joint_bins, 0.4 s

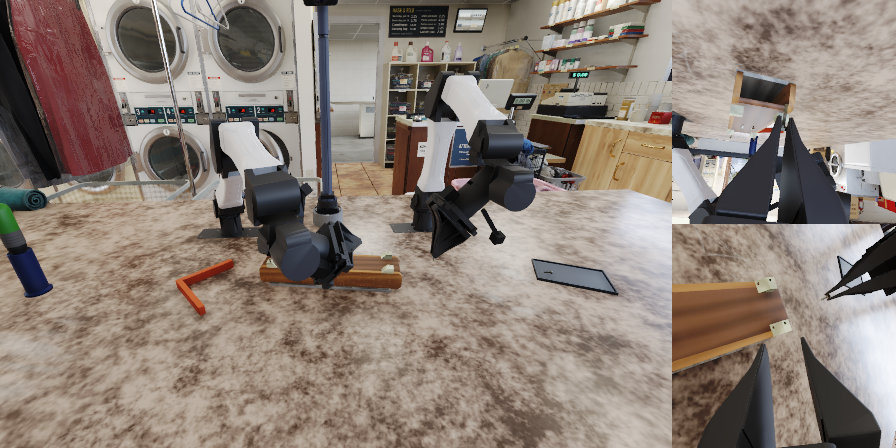R joints 27 50 57 69 30 33, 388 43 882, -36 79 -49, 25 59 77, 28. L joints -3 7 110 62 45 -93, 367 227 845, 5 -70 -71, 100 2 5, 6. Camera 922 -11 1167, -91 4 -41, 5 100 -1

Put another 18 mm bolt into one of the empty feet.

132 137 118 124 121 143 95 149 130 141 84 79 162 12
